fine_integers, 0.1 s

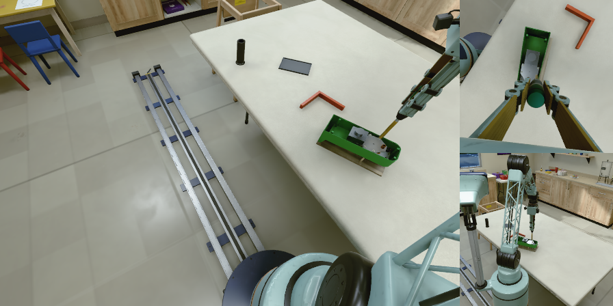R 515 -274 241, 0 0 -100, 88 -48 -1, 32. Base. Head 2 57. Camera 50 213 664, 55 2 -84, 4 -100 0
51524,-27395,24051,-27016,-15935,32,3232,0,0,0,435,9886

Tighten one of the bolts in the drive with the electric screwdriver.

51573,-27343,23951,-27017,-15937,34,0,-3,-2,-1,430,9885
